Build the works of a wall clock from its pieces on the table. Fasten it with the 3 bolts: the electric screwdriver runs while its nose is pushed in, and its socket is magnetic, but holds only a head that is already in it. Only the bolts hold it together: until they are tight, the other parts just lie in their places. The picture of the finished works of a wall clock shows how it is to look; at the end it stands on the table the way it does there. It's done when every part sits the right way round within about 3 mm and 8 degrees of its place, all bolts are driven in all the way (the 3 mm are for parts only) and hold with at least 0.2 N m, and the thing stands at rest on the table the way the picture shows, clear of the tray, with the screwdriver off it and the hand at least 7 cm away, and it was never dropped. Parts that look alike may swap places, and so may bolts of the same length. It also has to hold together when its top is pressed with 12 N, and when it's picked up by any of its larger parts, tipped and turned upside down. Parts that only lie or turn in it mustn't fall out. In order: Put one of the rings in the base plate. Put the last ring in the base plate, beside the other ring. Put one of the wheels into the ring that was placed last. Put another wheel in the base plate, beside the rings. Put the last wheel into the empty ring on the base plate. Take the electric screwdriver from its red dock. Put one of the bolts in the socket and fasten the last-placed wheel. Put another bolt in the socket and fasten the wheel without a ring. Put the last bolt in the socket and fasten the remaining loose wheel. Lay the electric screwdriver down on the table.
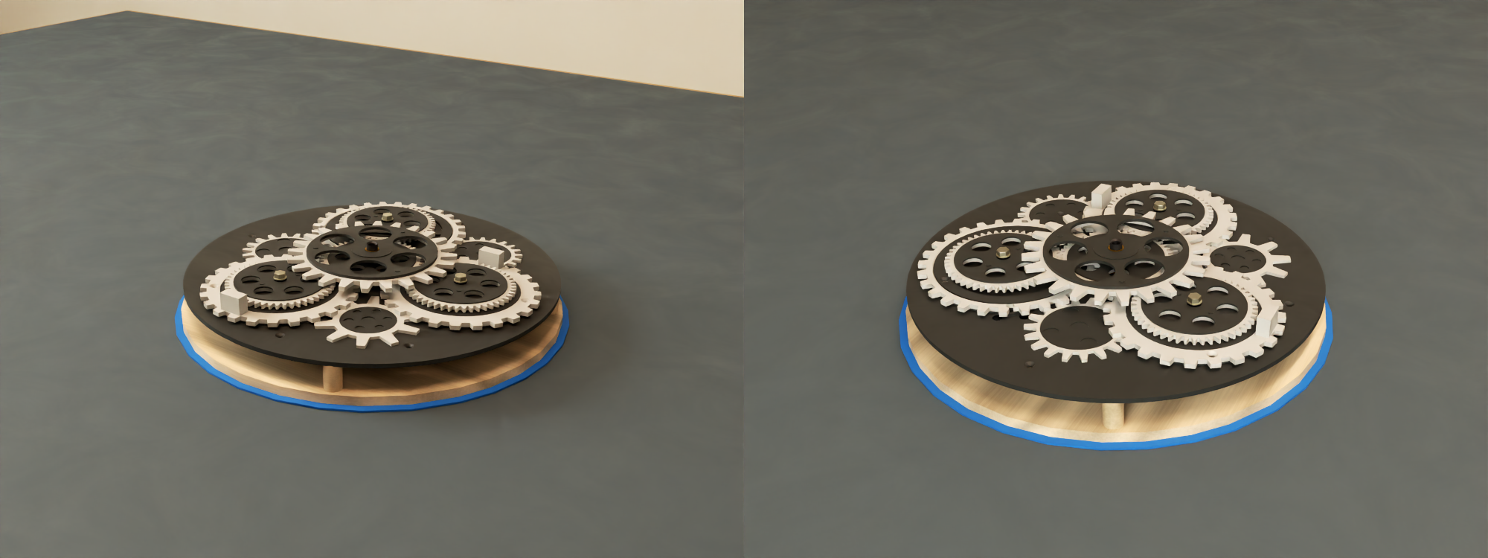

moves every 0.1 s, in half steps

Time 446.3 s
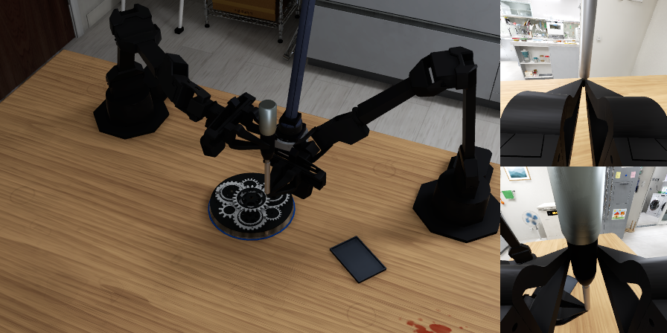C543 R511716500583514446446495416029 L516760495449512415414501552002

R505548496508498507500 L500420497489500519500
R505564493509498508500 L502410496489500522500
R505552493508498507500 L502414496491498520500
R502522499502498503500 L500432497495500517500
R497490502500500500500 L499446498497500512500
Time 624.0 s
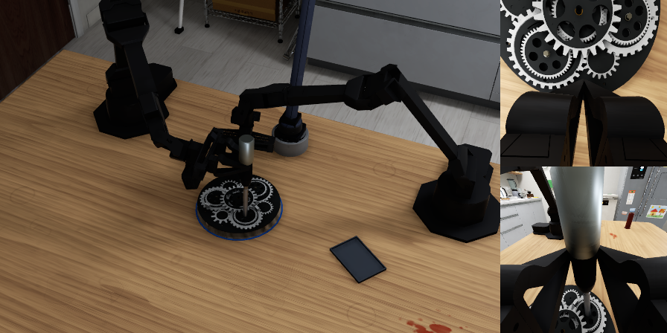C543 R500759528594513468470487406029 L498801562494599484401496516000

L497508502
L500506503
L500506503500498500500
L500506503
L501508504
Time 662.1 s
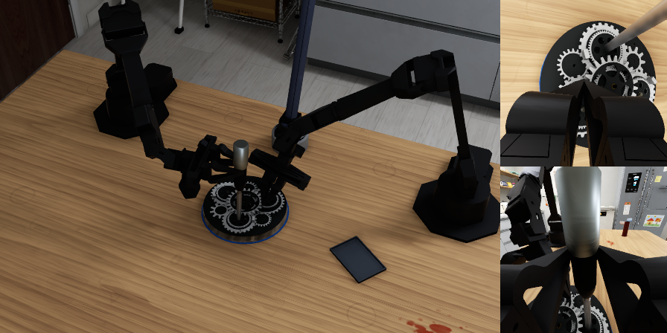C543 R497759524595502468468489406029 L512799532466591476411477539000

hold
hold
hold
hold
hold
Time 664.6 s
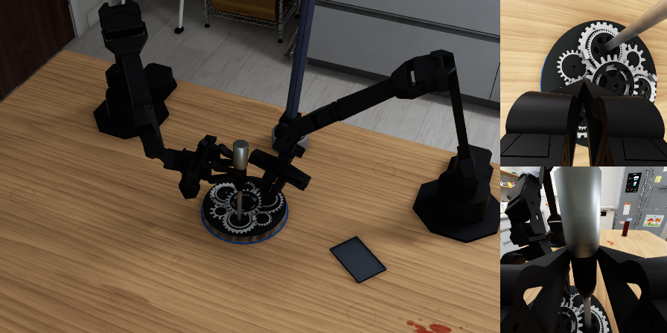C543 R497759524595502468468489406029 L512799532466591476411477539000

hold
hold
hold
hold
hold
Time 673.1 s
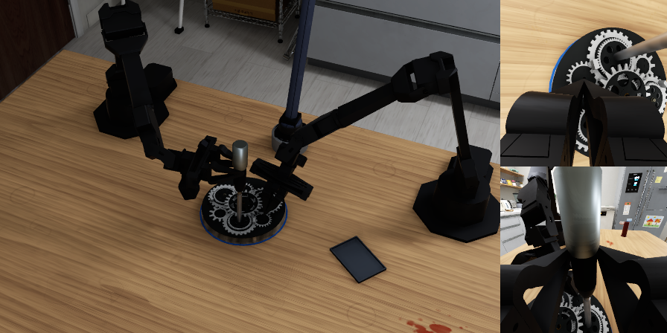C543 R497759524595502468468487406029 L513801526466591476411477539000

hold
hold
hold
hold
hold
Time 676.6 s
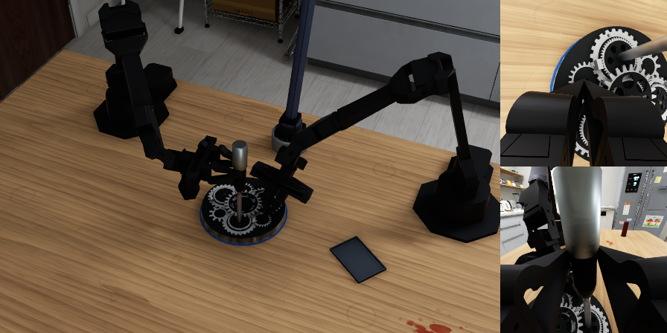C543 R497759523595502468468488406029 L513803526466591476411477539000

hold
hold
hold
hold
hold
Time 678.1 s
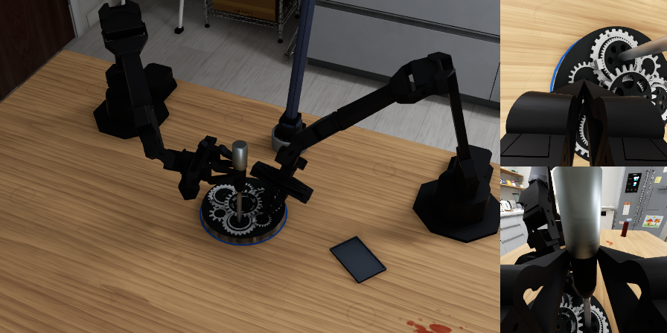C543 R497759523595502468468488406029 L513803526466591476411477539000

hold
hold
hold
hold
hold
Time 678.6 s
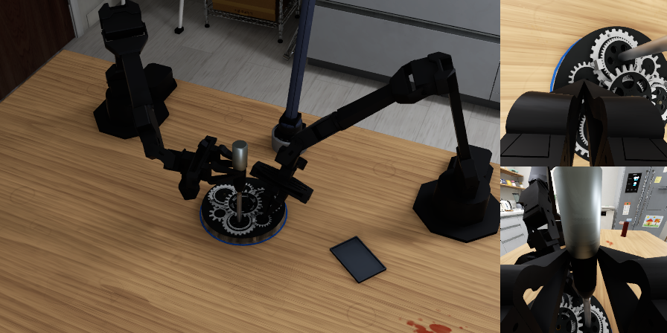C543 R497759523595502468468487406029 L513803526466591476411477539000

hold
hold
hold
hold
hold
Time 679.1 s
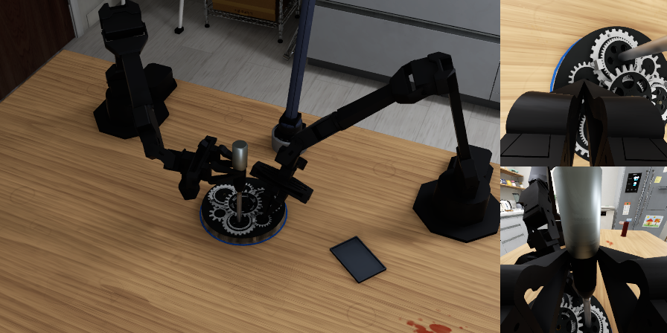C543 R497759523595502468468488406029 L513803526466591476411477539000

hold
hold
hold
hold
hold
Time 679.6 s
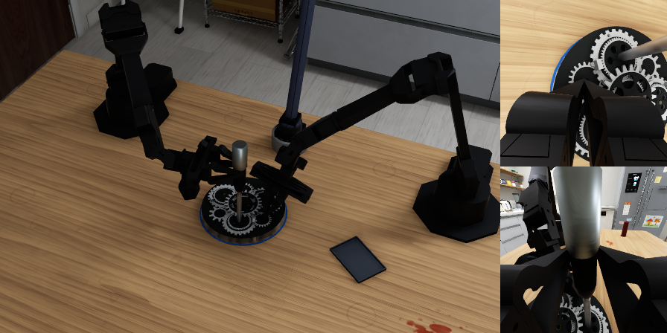C543 R497759523595502468468488406029 L513803526466591476411477539000

hold
hold
hold
hold
hold
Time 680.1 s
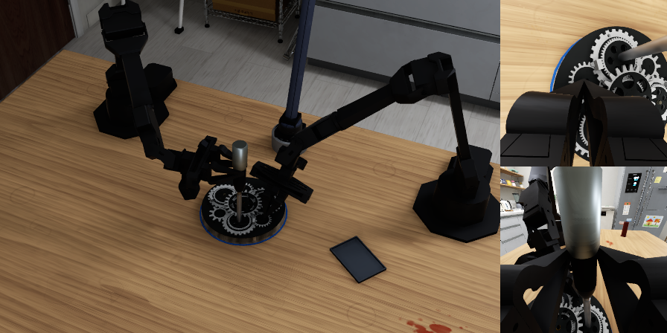C543 R497759523595502468468488406029 L513803526466591476411477539000

hold
hold
hold
hold
hold
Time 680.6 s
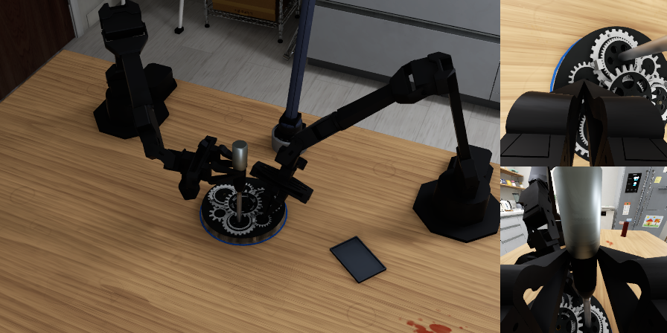C543 R497759523595502468468488406029 L513803526466591476411477539000

hold
L515530496
L516532498
R500472503 L519538498501498489500
R500468503495500497500 L523544497502496486500
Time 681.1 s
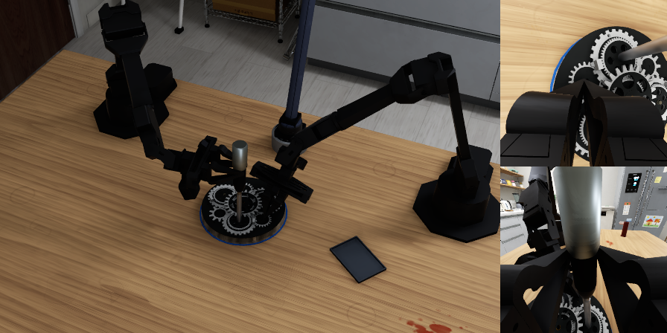C543 R497759523595502468468487406029 L513803526466591476411477539000

R501462502493500495500 L526550497
R502448503491500495500 L529556498502496483500
R501436504488500492500 L530558496
R501428504
R502420506487498490500 L532558498
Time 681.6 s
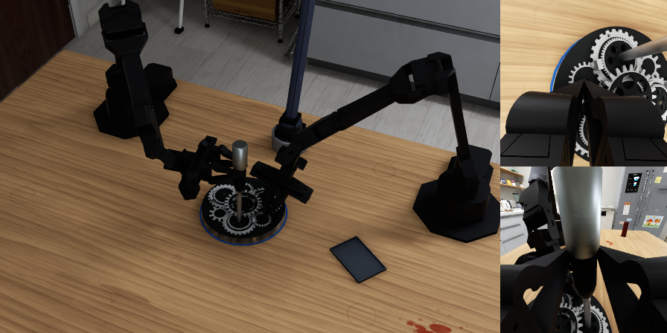C543 R497759523595502468468487406029 L513803526466591475411477539000

R501412507486498488500
R502406509483498488500
R500398510482498487500
R500392510
R500388510482498484500
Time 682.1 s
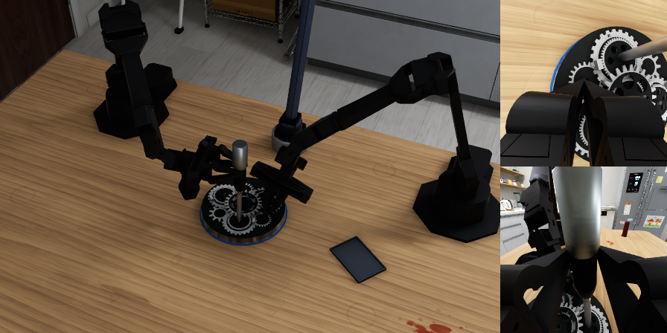C543 R497759524595503468469487406029 L513803526466591475411477539000

R500384510
hold
hold
R502384509481500482500
hold
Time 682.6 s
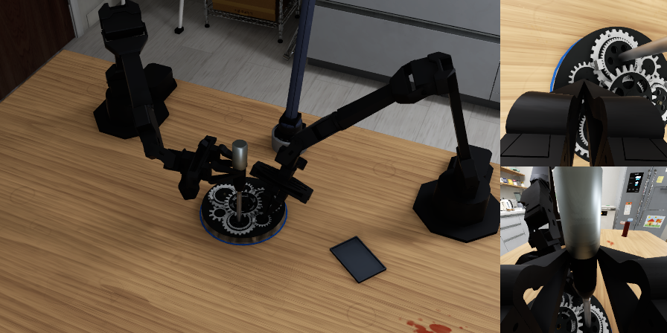C543 R497759524595503469469487406029 L513803526466591475411477539000

hold
hold
hold
hold
hold
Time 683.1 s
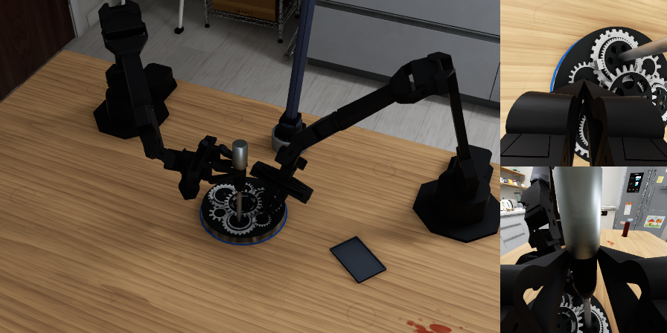C543 R497759524595503469469487406029 L513803526466591475411477539000

hold
R499386508
R500476500495500497500 L493482501499500506500
hold
hold
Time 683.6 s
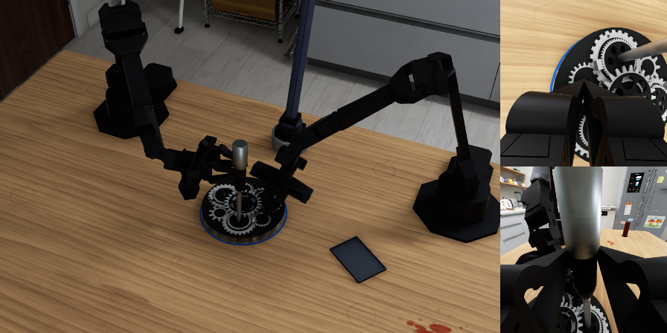C543 R497759524595503469470486406029 L513803526465590475411477539000

hold
hold
hold
R500474500
hold
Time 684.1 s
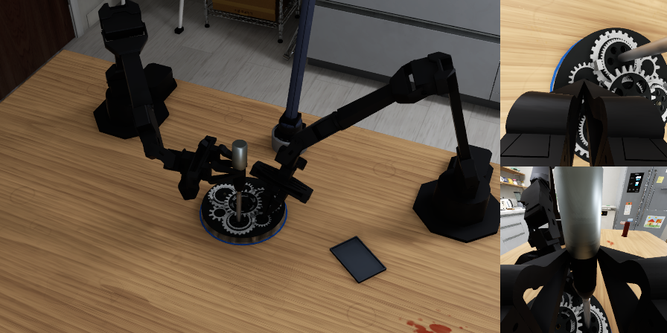C543 R497759524595503469469486406029 L513803526465590475411477539000

hold
hold
hold
hold
hold
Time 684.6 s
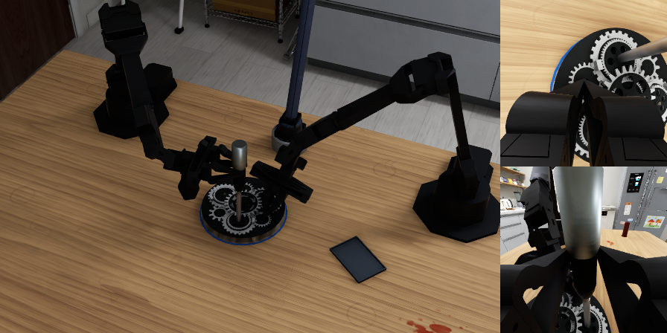C543 R497759524595503469469486406029 L513803526465590475411477539000

L494484499501500504500
hold
hold
hold
hold
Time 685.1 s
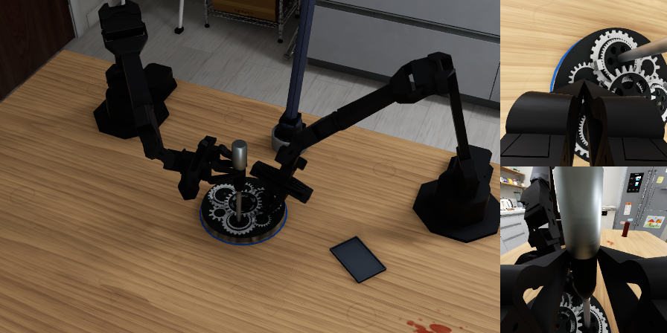C543 R497759524595503469469486406029 L513803526465590475411477539000

hold
hold
hold
hold
hold
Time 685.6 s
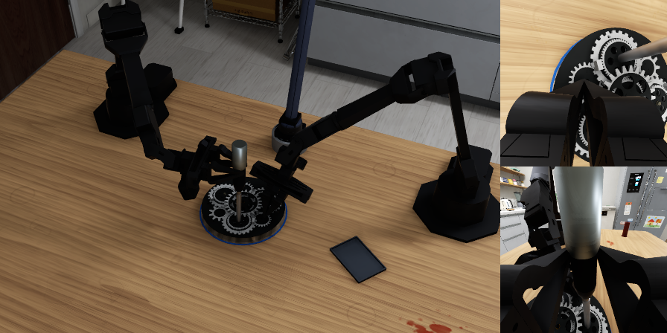C543 R497759524595503469469487406029 L513803526465590475411477539000

hold
hold
hold
hold
hold
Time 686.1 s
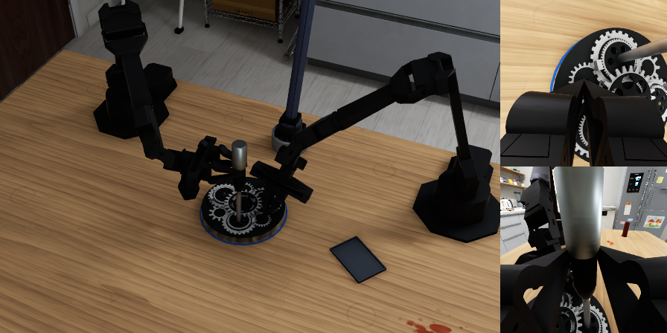C543 R497759524595503469469487406029 L513803526465590475411477539000

hold
hold
hold
hold
hold
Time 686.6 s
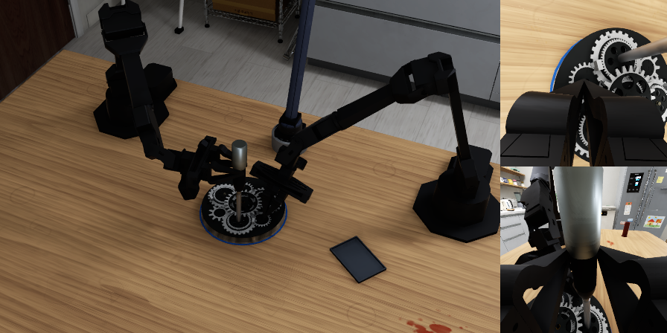C543 R497759524595503469469487406029 L513803526465590475411477539000

hold
hold
hold
hold
hold
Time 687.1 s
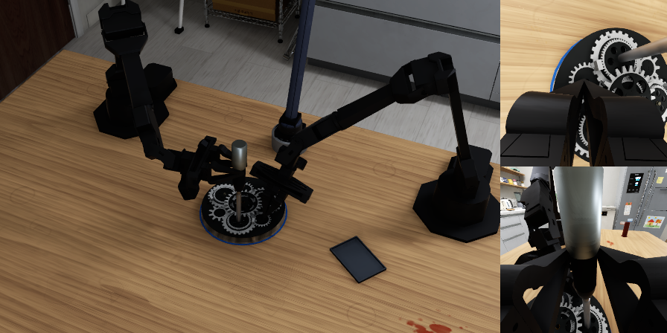C543 R497759524595503469469487406029 L513803526465590475411477539000

hold
hold
hold
hold
hold
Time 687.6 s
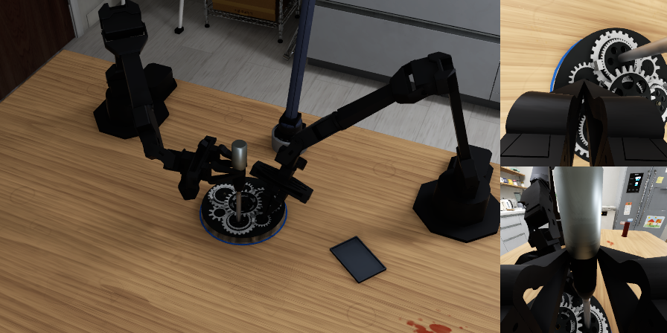C543 R497759524595502469469487406029 L513803526465590475411477539000

hold
hold
hold
hold
hold
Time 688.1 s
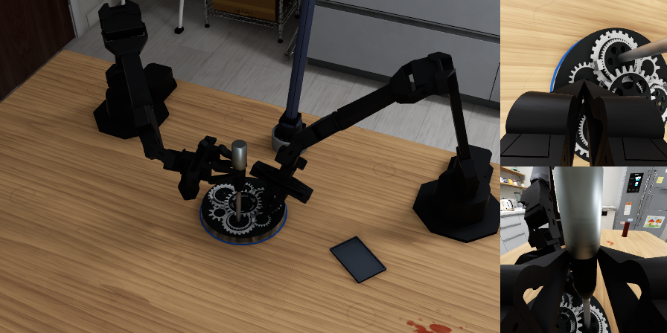C543 R497759524595502469469487406029 L513803526465590475411476539000

hold
hold
hold
hold
hold
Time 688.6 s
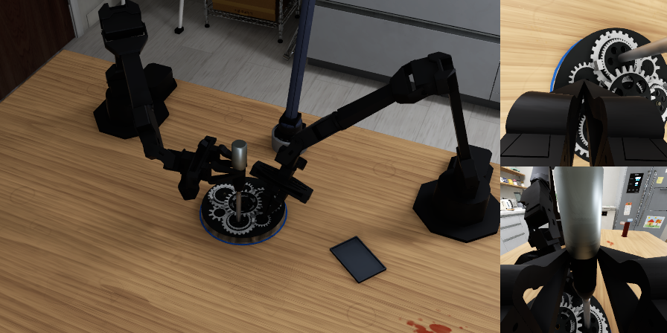C543 R497759524595502469469486406029 L513803526465590475411476539000

hold
hold
hold
hold
hold
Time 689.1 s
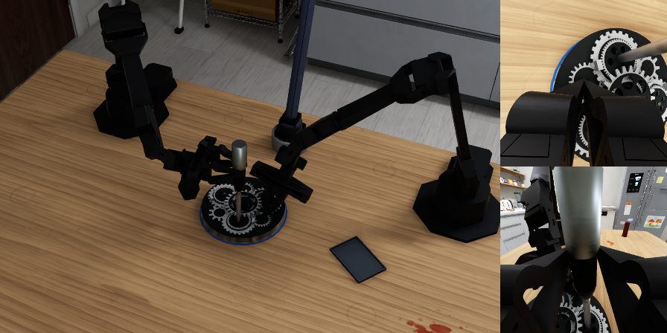C543 R497759524595502469469487406029 L513803526465590475411476539000

hold
hold
hold
hold
hold
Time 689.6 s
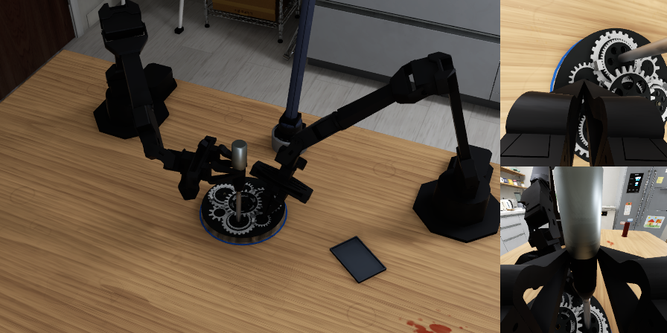C543 R497759524595502469469487406029 L513803525465590475411476539000

hold
hold
hold
hold
hold
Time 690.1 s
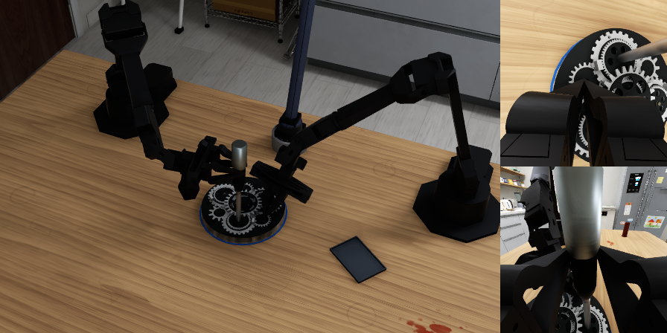C543 R497759524595502469469487406029 L513803525465590475411476539000

hold
hold
hold
hold
hold
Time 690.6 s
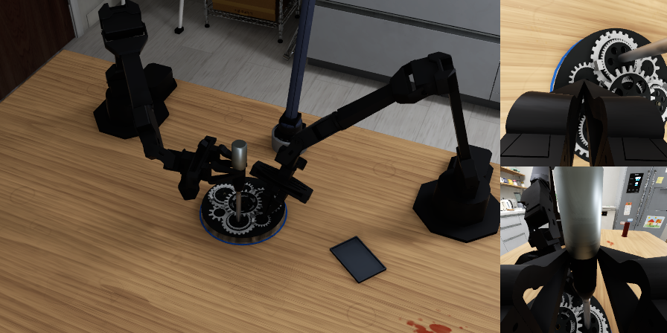C543 R497759524595502469469487406029 L513803525465590475411476539000

hold
hold
hold
R500482500499500498500
R502498499502502499500
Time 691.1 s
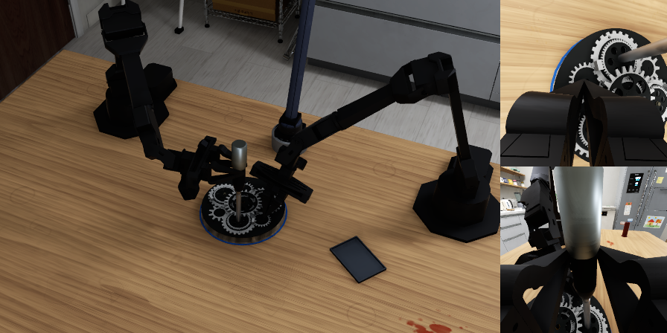C543 R497759524595502469469487406029 L513802525465590475411476539000

R500508497503502500500
R500516497504502502500
R499522498
R499528498505500503500
R499534498507500505500
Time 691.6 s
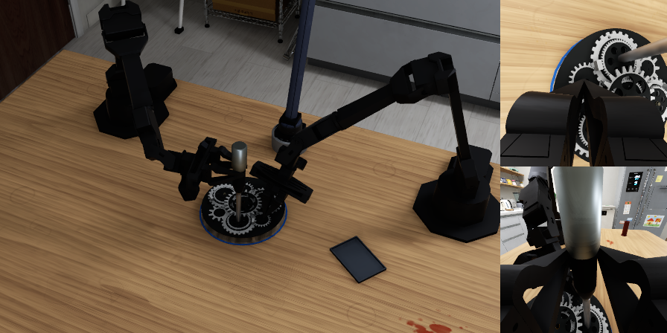C543 R497760523595503468469487406029 L513802525465590475411476539000

R497540500
R497546500508502507500
R497554500509502508500
R497558500
R496560501
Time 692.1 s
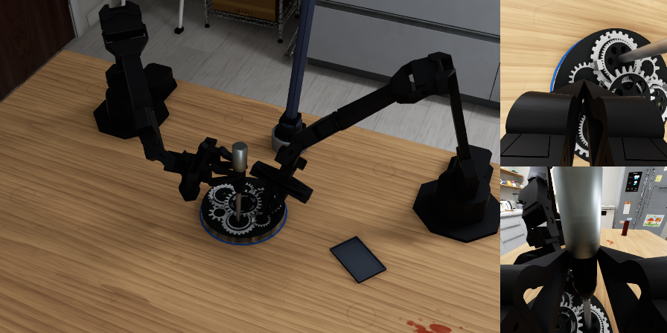C543 R497760523595502468468488406029 L513802525465590475411476539000

hold
hold
R496560501509500511500
hold
hold
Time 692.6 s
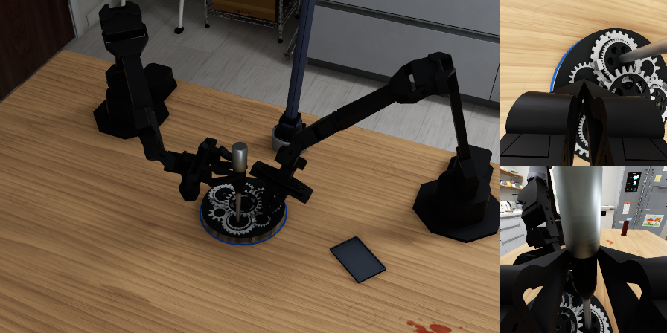C543 R497760523595502467468489406029 L513802525465590475411476539000

hold
hold
hold
hold
hold
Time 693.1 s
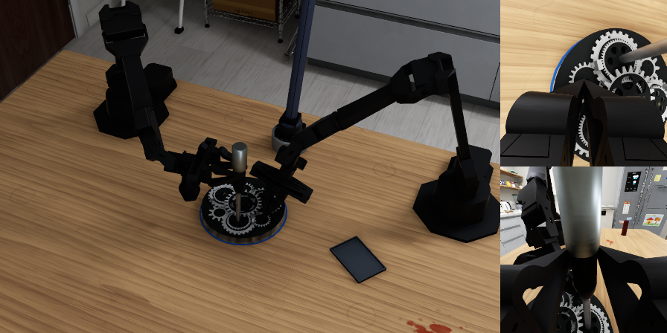C543 R497760523594502467468489406029 L513802525465590475411476539000

hold
hold
hold
hold
hold
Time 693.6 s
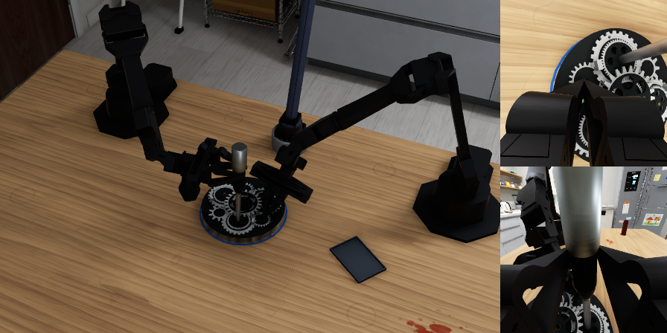C543 R497761523594502467467489406029 L513802525465590475411476539000

hold
hold
hold
hold
hold
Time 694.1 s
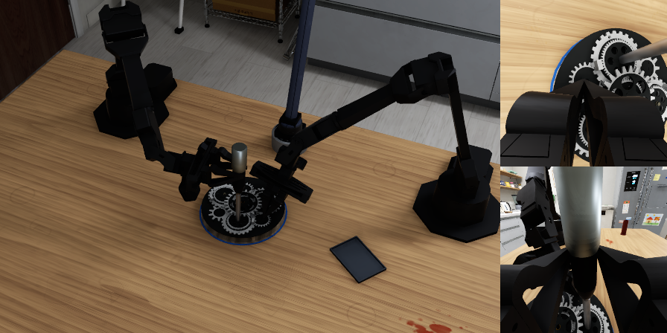C543 R497761523594502467467490406029 L513802525465590475411476539000

hold
hold
hold
hold
hold
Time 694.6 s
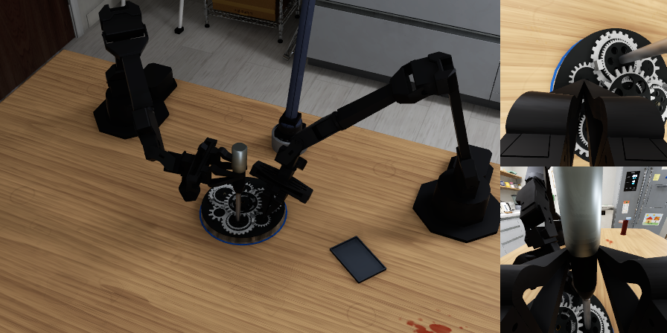C543 R497761523594502467467490406029 L513802525465590475411476539000

hold
hold
hold
hold
hold
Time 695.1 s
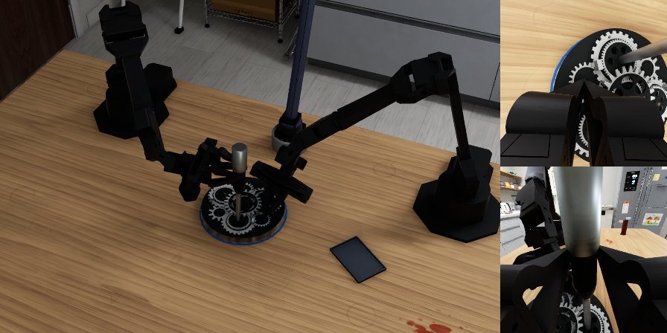C543 R497761523594502467467490406029 L513802525465590475411476539000

hold
hold
hold
hold
hold
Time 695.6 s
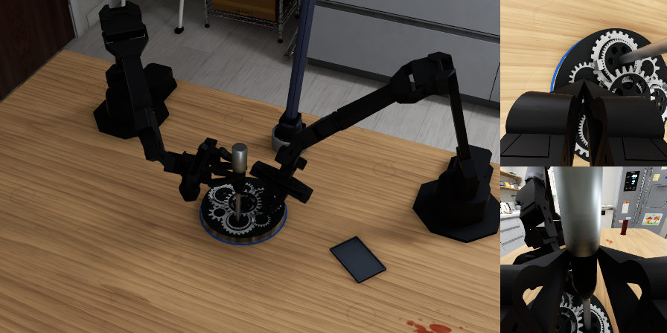C543 R497761523594502467467490406029 L513802525465590475411476539000

hold
hold
hold
hold
hold
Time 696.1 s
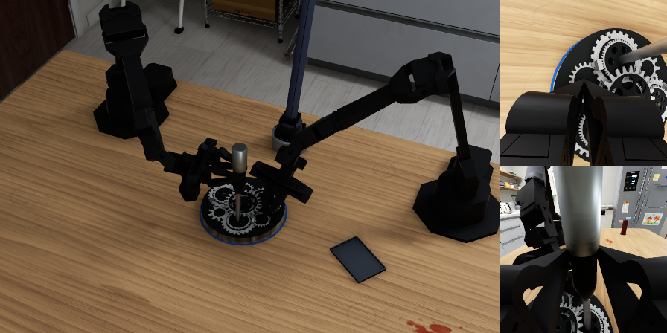C543 R497761523594502467467490406029 L513802525465590475411476539000

hold
hold
hold
hold
hold
